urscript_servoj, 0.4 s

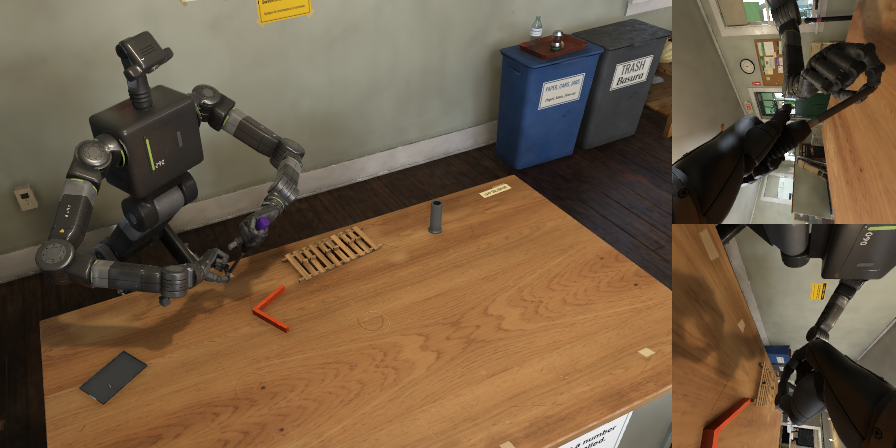R joints 55 55 -66 90 137 -64 -143, 450 -146 878, 41 66 -62, -75 64 18, 0, tips 18 40 107, 19 52 108, 7 45 63, -10 43 56, -22 42 51. L joints 62 16 -61 82 -75 29 82, 560 -136 995, 63 -60 -48, 44 79 -41, 0, tips 64 -96 79, 21 -29 73, 5 -27 63, -11 -25 57, -29 -45 74. Torso joints 281. Base. Camera 1502 -984 2001, -50 63 -59, 81 59 -5
servoj([0.9607, 0.9514, -1.1508, 1.5740, 2.3909, -1.1175, -2.4972]) # right
rq_move(255) # right
set_thumb([0.018, 0.040, 0.107]) # right
set_index([0.019, 0.052, 0.108]) # right
set_middle([0.007, 0.045, 0.063]) # right
set_ring([-0.010, 0.043, 0.056]) # right
set_little([-0.022, 0.042, 0.051]) # right
servoj([1.0843, 0.2858, -1.0719, 1.4298, -1.3032, 0.5148, 1.4295]) # left
rq_move(255) # left
set_thumb([0.064, -0.096, 0.079]) # left
set_index([0.021, -0.029, 0.073]) # left
set_middle([0.005, -0.027, 0.063]) # left
set_ring([-0.011, -0.025, 0.057]) # left
set_little([-0.029, -0.045, 0.074]) # left
set_torso([0.281])
set_base([0.000, 0.000, 0.0000])

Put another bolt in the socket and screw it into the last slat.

servoj([0.9696, 0.8691, -1.1338, 1.4161, 2.4569, -1.3249, -2.5830]) # right
set_thumb([0.019, 0.054, 0.099]) # right
set_index([0.023, 0.034, 0.091]) # right
servoj([1.0160, 0.2113, -0.9242, 1.3128, -1.1144, 0.7169, 1.1015]) # left
set_thumb([0.064, -0.096, 0.080]) # left
set_index([0.022, -0.029, 0.069]) # left
set_middle([0.005, -0.028, 0.061]) # left
set_ring([-0.011, -0.026, 0.054]) # left
set_base([0.000, 0.000, -0.0001])
